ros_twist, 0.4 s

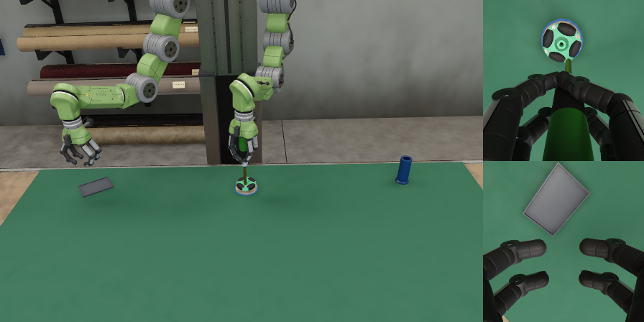R 470 -501 141, 0 0 -100, 31 95 0, 30, tips 18 -23 131, 18 23 131, -18 23 131, -18 -23 131. L 482 58 157, 3 -6 -100, 51 86 -3, 0, tips 21 0 142, 18 -8 147, -18 2 141, -18 10 146. Base. Camera 1722 96 963, -83 -3 -55, -1 100 -3

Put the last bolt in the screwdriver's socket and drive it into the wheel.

right_twist: {linear: {x: 0.000, y: 0.000, z: 0.000}, angular: {x: 0.00, y: 0.00, z: 0.00}}
right_gripper: {position: 0.030}
right_thumb: {thumb_x: 0.000, thumb_y: 0.000, thumb_z: 0.000}
right_index: {index_x: 0.000, index_y: 0.000, index_z: 0.000}
right_middle: {middle_x: 0.000, middle_y: 0.000, middle_z: 0.000}
right_ring: {ring_x: 0.000, ring_y: 0.000, ring_z: 0.000}
left_twist: {linear: {x: 0.002, y: -0.001, z: -0.009}, angular: {x: 0.00, y: 0.00, z: 0.00}}
left_gripper: {position: 0.000}
left_thumb: {thumb_x: 0.000, thumb_y: 0.000, thumb_z: 0.000}
left_index: {index_x: 0.000, index_y: 0.000, index_z: 0.000}
left_middle: {middle_x: 0.000, middle_y: 0.000, middle_z: 0.000}
left_ring: {ring_x: 0.000, ring_y: 0.000, ring_z: 0.000}
cmd_vel: {linear: {x: 0.000, y: 0.000}, angular: {z: 0.000}}
